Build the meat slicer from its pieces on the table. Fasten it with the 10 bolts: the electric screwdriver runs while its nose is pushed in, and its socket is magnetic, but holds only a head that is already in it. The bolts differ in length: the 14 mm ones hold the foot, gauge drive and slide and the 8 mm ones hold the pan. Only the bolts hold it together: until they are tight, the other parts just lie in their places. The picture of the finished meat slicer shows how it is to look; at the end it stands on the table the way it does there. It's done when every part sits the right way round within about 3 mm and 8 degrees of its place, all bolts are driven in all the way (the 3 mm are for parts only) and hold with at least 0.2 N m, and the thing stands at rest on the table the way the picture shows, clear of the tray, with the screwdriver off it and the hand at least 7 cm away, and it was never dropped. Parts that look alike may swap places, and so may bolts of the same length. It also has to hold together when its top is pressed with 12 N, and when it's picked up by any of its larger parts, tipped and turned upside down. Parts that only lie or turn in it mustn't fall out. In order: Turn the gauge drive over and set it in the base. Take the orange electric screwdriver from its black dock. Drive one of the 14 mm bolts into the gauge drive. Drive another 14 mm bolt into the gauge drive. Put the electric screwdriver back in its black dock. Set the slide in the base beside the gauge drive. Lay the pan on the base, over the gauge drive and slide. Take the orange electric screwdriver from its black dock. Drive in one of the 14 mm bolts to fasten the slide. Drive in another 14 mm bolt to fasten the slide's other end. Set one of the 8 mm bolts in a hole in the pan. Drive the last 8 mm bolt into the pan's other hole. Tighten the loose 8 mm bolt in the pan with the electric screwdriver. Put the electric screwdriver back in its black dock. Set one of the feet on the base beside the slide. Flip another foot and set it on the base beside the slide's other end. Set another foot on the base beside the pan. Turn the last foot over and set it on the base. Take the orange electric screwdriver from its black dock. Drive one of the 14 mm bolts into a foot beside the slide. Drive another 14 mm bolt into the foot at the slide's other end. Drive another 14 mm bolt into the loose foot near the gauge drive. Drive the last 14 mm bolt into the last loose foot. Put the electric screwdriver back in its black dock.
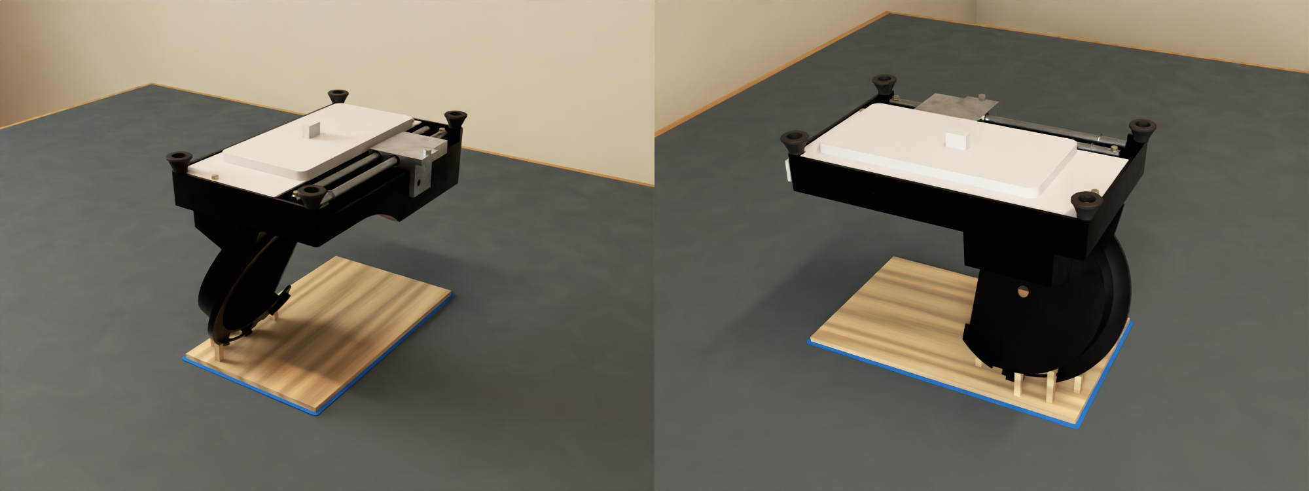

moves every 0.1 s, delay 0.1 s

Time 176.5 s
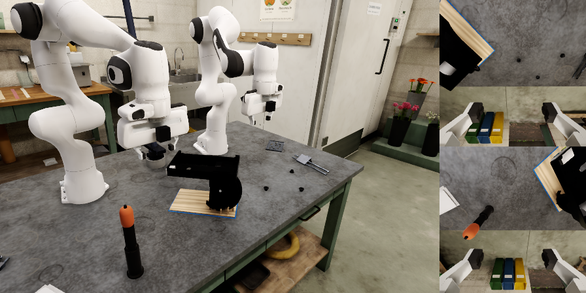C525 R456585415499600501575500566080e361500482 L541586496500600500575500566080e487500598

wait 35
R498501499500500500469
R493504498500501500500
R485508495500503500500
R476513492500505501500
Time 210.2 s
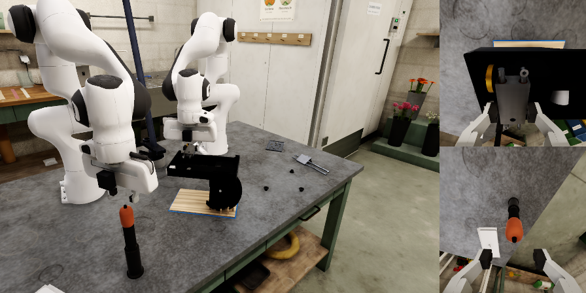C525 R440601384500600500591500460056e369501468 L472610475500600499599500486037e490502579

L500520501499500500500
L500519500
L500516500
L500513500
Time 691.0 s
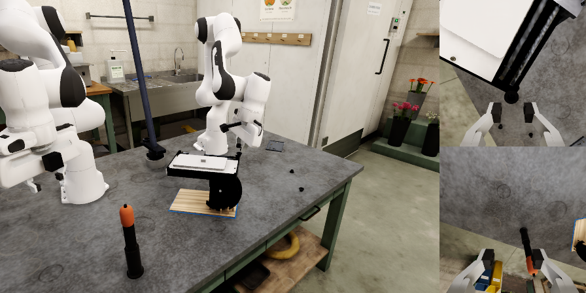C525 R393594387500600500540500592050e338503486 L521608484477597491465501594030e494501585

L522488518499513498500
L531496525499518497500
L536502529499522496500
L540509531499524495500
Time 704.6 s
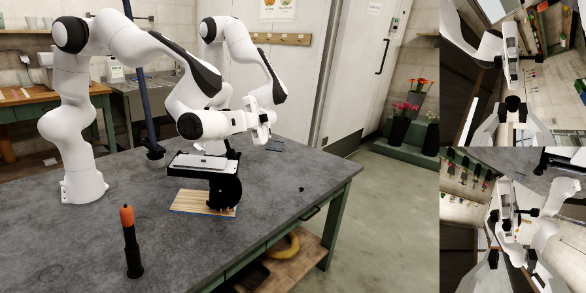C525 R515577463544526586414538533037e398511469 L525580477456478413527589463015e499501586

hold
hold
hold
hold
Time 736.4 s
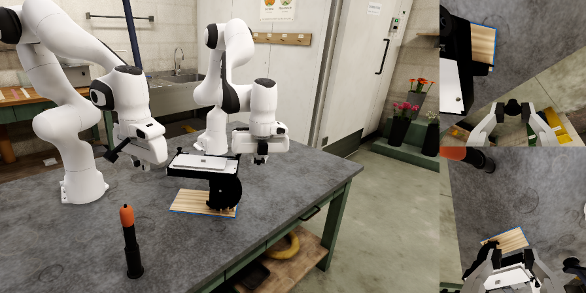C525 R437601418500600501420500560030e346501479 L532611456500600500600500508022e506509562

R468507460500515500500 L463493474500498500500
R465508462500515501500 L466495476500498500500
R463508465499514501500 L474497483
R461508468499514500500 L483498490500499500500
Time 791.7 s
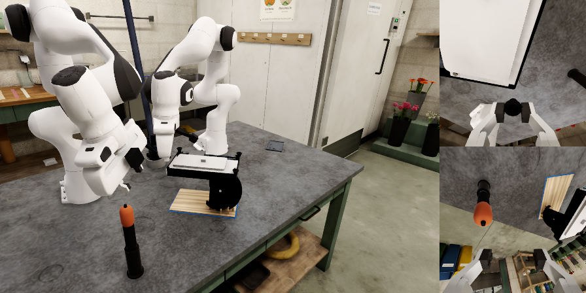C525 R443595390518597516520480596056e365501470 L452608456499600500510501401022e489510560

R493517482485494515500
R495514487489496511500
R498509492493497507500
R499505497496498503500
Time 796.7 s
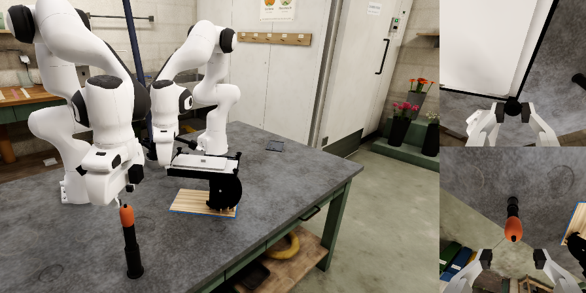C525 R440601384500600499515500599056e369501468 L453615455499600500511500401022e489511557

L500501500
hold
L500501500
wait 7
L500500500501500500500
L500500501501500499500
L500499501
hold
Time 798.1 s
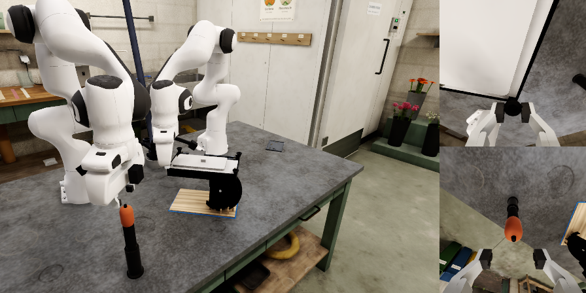C525 R440601384500600499515500599056e369501468 L453615456500600501511501401022e489511557

L500500500
L500501500
hold
L500501500
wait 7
L500501500500500500515
L500501500500500500508
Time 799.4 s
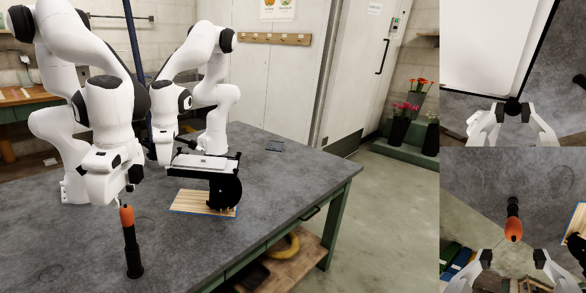C525 R440601384500600499515500599056e369501468 L453615456500600500511500401022e489511557

hold
hold
L500500500
hold
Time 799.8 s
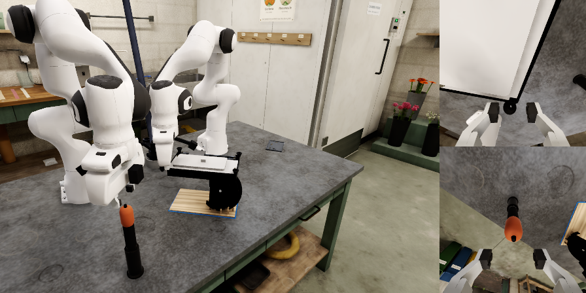C525 R440601384500600499515500599056e369501468 L453615456500600501511500401037e489511557

hold
hold
hold
hold
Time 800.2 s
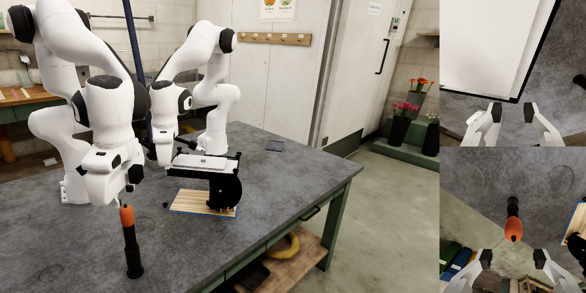C525 R440601384500600499515500599056e369501468 L453615456500600500511500401030e489511557

hold
hold
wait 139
R500500500500501500491
R501500503501503501500 L500499500
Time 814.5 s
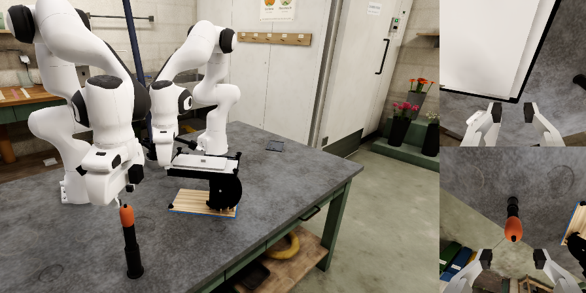C525 R440601384500600499515500599055e369501468 L453615456500600500511500401030e489511557

R501501508503506501500 L500496500
R503501516505512501491 L500491500
R505500523507518501500 L499487500
R507501530509521501496 L500481500500500501500
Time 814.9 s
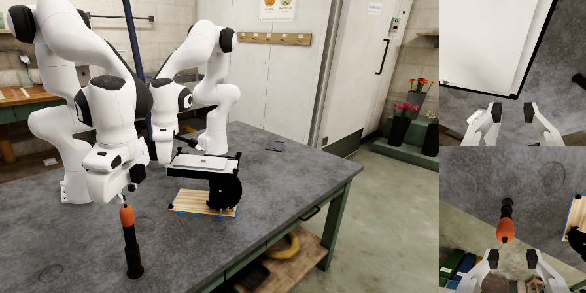C525 R442601390499600506532494595038e369501469 L453612456500600500511500401030e489511558

R506503533510524501500 L503476499500500502507
R505504534511525501500 L509473497497500506500
R503505533511525501500 L513475495494501511500
R503507532511525501500 L518478493492501516500
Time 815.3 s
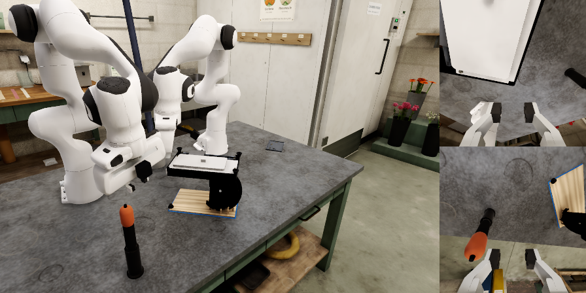C525 R445603404504598520564482575034e367501472 L456601455491600496511497401037e490507564

R502511531511525501500 L521480493490501520500
R502512529511524501500 L524481492489500522500
R502512527511524501500 L526481491488500523500
R501512526511525501500 L526482490488500524500
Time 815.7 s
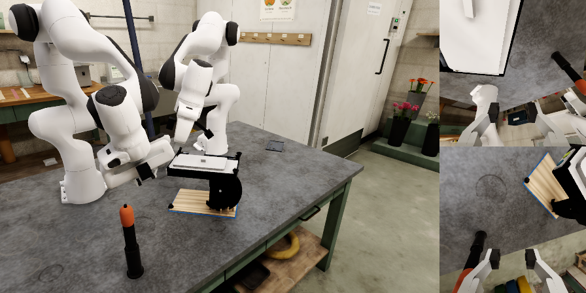C525 R447607416513594533586473543034e366500474 L465593451461591483512487402037e494505570

R500514526511525501500 L525482490488501524500
R498515526511525501500 L524482490488501523500
R496516525510525501500 L525482491489501523500
R494517522510525500500 L525482491489501523500
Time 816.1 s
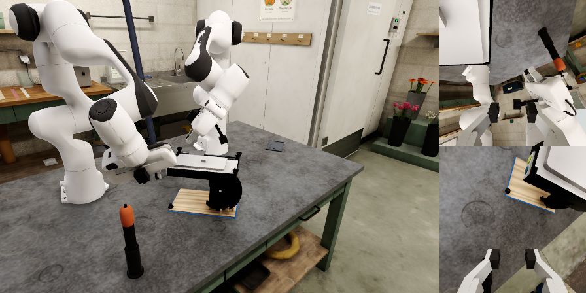C525 R447614427526588540596471503034e364500477 L475585446433568471517476404037e498505570

R493520521510525501500 L524481490489501523500
R491521519510525501500 L522481491489501522500
R490521519510524501500 L522483491490501520500
R488522518511524501500 L517487493492501516500
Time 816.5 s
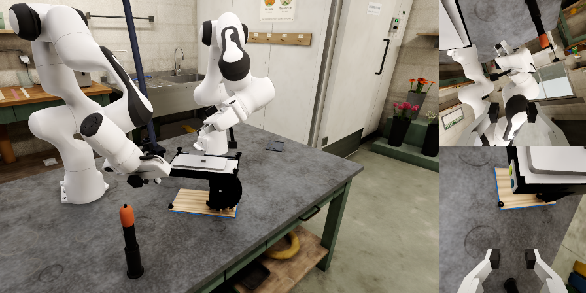C525 R444622436541582540589474463034e363500478 L485577442416540464524469408037e504507567

R485524518511525501500 L512493496495500511500
R484527516510525501500 L505496499498500506500
R484530514510524502500
R482535514510524502500
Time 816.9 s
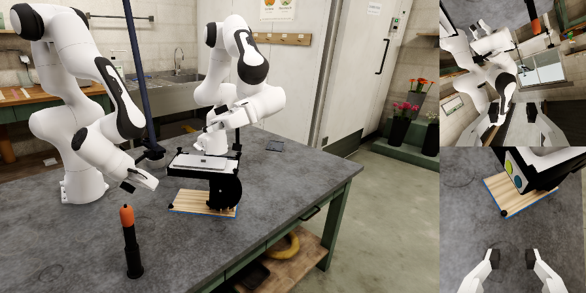C525 R438634443554577535569483430034e365500476 L488575441412529463528468410037e507508565

R479537515511525501500
R480539514510524501500
R484539512509522502500
R493534511507517501500
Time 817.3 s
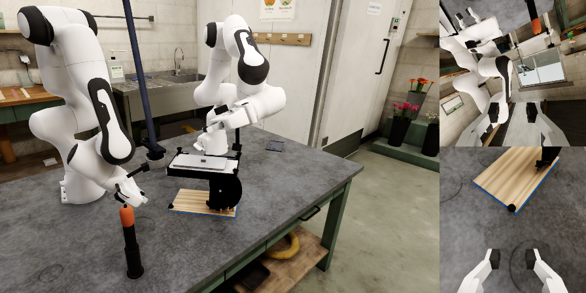C525 R430650449564573525541495409034e378503466 L488575441412529463528468409037e507508565

R503527510505512501500
R512519509503506500500
R517514509502502500500
R517509507
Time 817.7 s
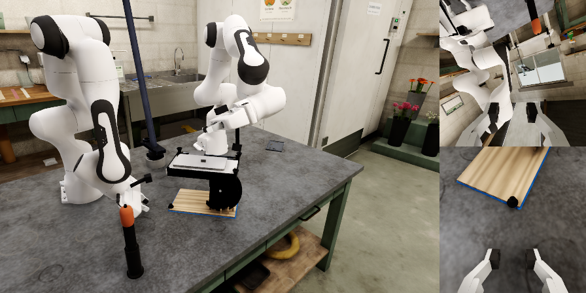C525 R434659453567572521530500404034e390509459 L488575441412529463528468409037e507508565

R512505504
R506502501
hold
hold
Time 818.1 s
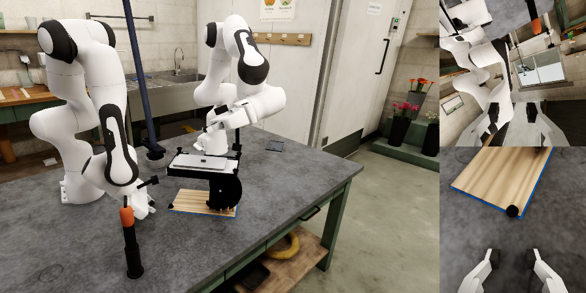C525 R438661454566572521530500405034e393511458 L488575441412529463528468409037e507508565

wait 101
R500500501500500501496
R501500501499500501500
R503500501499501502500
R505500502499501503500
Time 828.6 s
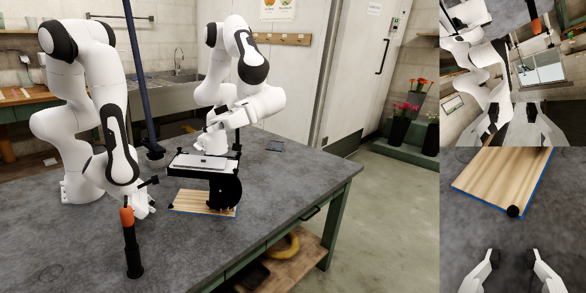C525 R438661454566573520530500404030e393511459 L488575441412529463528468409037e507508565

R506500503499502503500
R505501502498502503500
R505501503498502503500
R505500503499501504500
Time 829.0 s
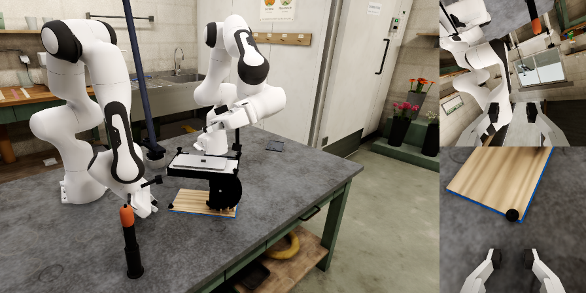C525 R440661455563576517527500404030e395511461 L488575441412529463527468409037e507508565

R504500503499501504500
R505500503498501503500
R505501503498501503500
R506500502499501503500
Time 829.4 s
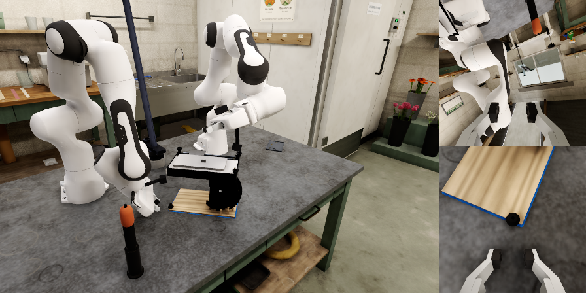C525 R442661456559579515525499403030e396511462 L488575441412529463527468409037e507508565

R506500502500501502500
R506500503
R506500503
R507500502
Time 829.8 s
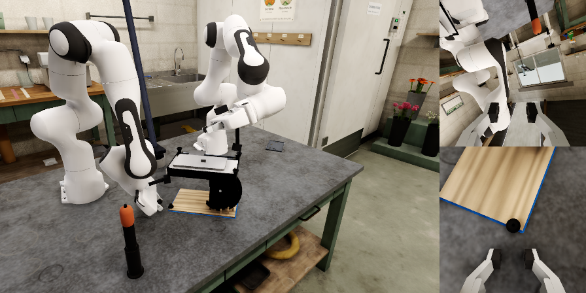C525 R444661457557581514524500403030e397511463 L488575441412529463527468409037e507508565

R506500501
R506500501
R506500501
R506501501
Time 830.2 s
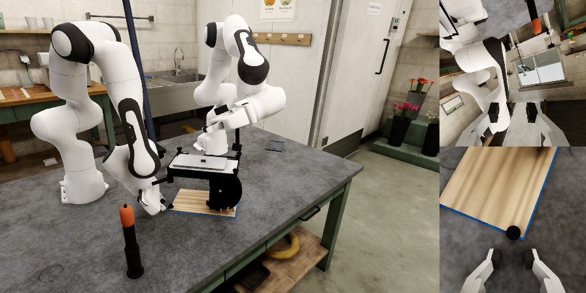C525 R447661457557581514524500403030e398512463 L488575441412529463528468409037e507508565

R505501501
R505500501
R506499501
R506500501
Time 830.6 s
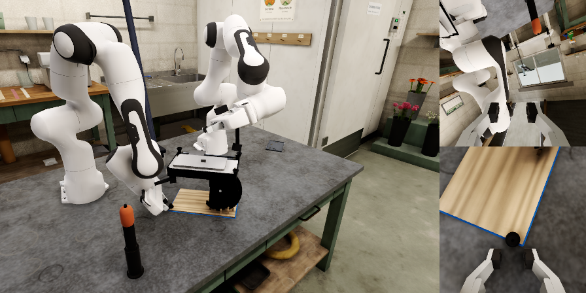C525 R450661458557581514524500403030e399513463 L488575441412529463528468409037e507508565

R506500502
R506500502
R506499503
R505500503
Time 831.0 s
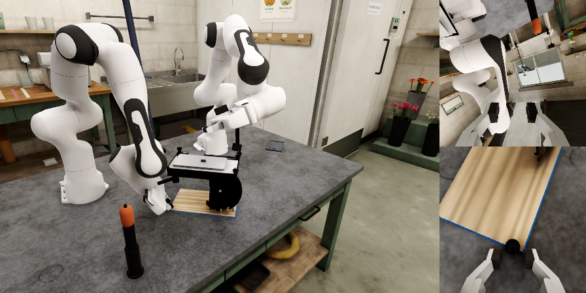C525 R452661458557581514524500403030e400513463 L488575441412529463527468409037e507508565

R504500502
R503500501
hold
R501500500
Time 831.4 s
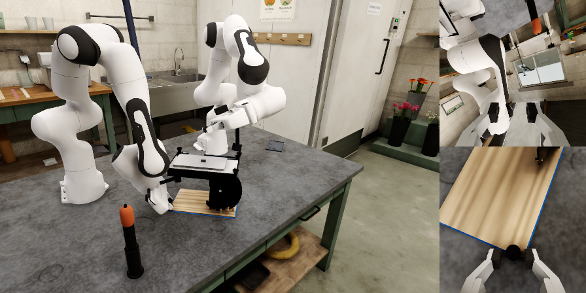C525 R454661459557581514524500403030e401513463 L488575441412529463527468409037e507508565

hold
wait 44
R500499500
hold
R500498499
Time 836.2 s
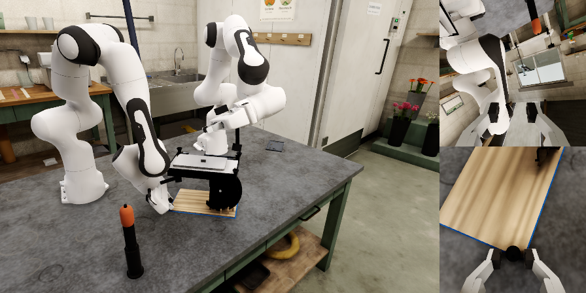C525 R454661459557581514524500403030e400513463 L488575441412529463528468409037e507508565

hold
hold
hold
R500499500
hold
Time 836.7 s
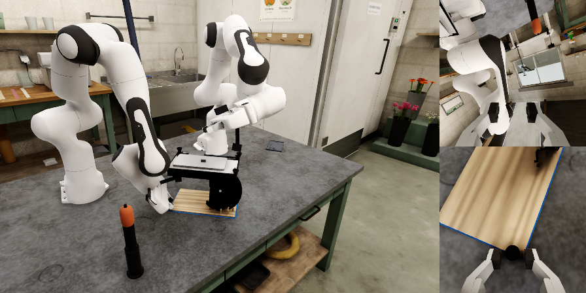C525 R454660459557581514524500403030e400513463 L488575441412529463528468409037e507508565

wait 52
R500501500
hold
R501501500
hold
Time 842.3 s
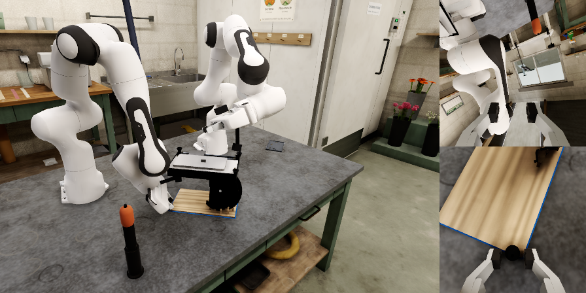C525 R454660459557581514524500403030e400513463 L488575441412529463528468409037e507508565

hold
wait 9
R500500500500500500491
hold
hold
